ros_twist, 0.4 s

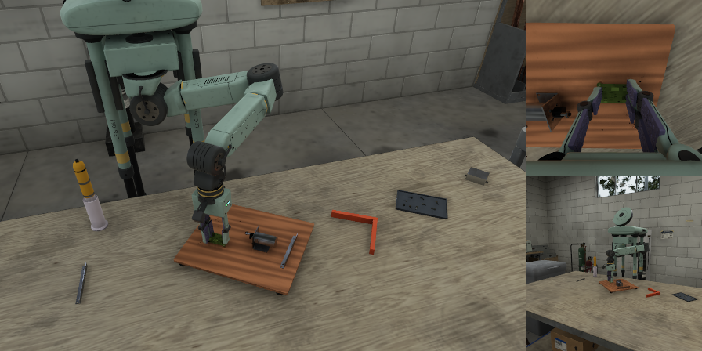R 633 112 49, 0 1 -100, -59 -81 -1, 39. Base. Camera 1391 34 779, -78 22 -58, 28 96 -1

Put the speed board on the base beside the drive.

twist: {linear: {x: 0.000, y: 0.000, z: -0.006}, angular: {x: 0.00, y: 0.00, z: 0.00}}
gripper: {position: 0.037}
cmd_vel: {linear: {x: 0.000, y: 0.000}, angular: {z: 0.000}}
